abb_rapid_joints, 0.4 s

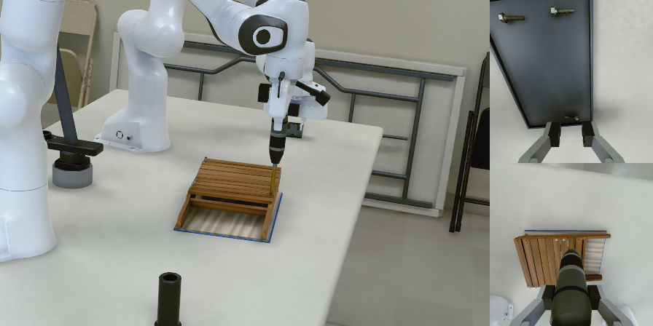R joints 14 11 23 119 -6 51 34, 522 -18 245, 0 0 -100, 11 -99 0, 37. L joints -51 26 11 138 -16 18 -115, 445 657 34, 0 0 -100, 100 3 0, 25. Camera 830 -1692 751, -21 92 -34, 97 25 8
T_ROB_R: MoveAbsJ [13.9,11.0,23.3,119.1,-5.6,50.8,33.9], vmax, fine, tool0;
T_ROB_R: g_MoveTo 36.6;
T_ROB_L: MoveAbsJ [-51.0,25.6,11.0,137.9,-15.8,17.9,-114.6], vmax, fine, tool0;
T_ROB_L: g_MoveTo 24.6;

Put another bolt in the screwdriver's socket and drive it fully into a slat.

T_ROB_R: MoveAbsJ [13.9,10.9,23.4,119.1,-5.5,50.7,33.8], vmax, fine, tool0;
T_ROB_R: g_MoveTo 1.3;
T_ROB_L: MoveAbsJ [-52.3,28.3,11.5,137.0,-20.1,16.5,-122.6], vmax, fine, tool0;
